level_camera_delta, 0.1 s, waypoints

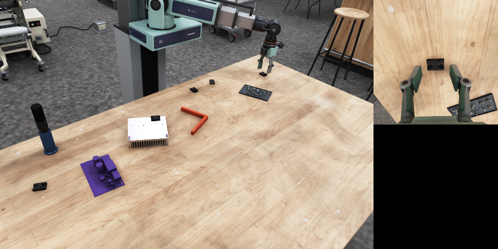R 461 685 1422, 0 100 -1, 57 -1 -82, 56. Base. Camera 723, 3 61 79, 100 -4 0

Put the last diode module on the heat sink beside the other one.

R499519501
